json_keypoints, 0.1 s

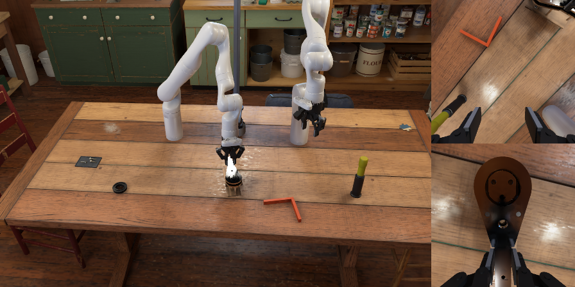R 368 -1 857, 1 -1 -100, 22 -97 1, 23. L 370 339 1051, 0 0 -100, -76 -65 0, 62. Camera 1814 136 2060, -79 -11 -60, -11 99 -4
{"right": {"points": [367.0, -0.1, 977.4, 363.6, 19.9, 857.1, 373.3, -22.1, 857.6]}, "left": {"points": [369.7, 338.8, 1171.1, 338.6, 312.2, 1051.0, 401.4, 365.6, 1051.2]}}

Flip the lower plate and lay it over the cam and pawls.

{"right": {"points": [368.8, 0.5, 978.9, 366.2, 13.5, 858.7, 373.0, -16.1, 859.2]}, "left": {"points": [369.6, 338.8, 1171.2, 338.6, 312.2, 1051.0, 401.4, 365.6, 1051.3]}}
